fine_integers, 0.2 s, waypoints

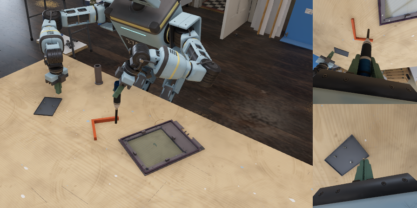R 566 -177 63, 1 -7 -100, -100 -10 0, 2. L 572 234 238, 29 -41 -87, 76 65 -5, 30. Base. Camera 1368 994 989, -66 -46 -59, -59 81 4
56558,-17712,6339,22891,-20801,840,154,57156,23407,23835,11030,24290,-3566,2999,0,0,0

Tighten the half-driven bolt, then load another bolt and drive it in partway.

55578,-17382,6536,18663,-24331,837,10,55816,20933,24336,10908,24106,-3877,9,-2,-9,1
